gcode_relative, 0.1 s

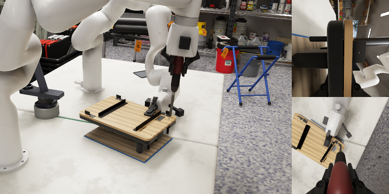R 537 -21 286, -7 -1 -100, 96 27 -7, 33. L 449 -20 83, -13 -99 -2, -1 -2 100, 24. Camera 670 -1010 610, -22 89 -40, 96 26 5

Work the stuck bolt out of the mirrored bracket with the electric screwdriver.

T1 G91 G1 X-0.8 Y1.9 Z-0.2 A0.2 B-0.2 C5.3 S0.9
T2 G91 G1 X0.0 Y-0.1 Z0.0 A0.0 B0.0 C0.0 S0.3
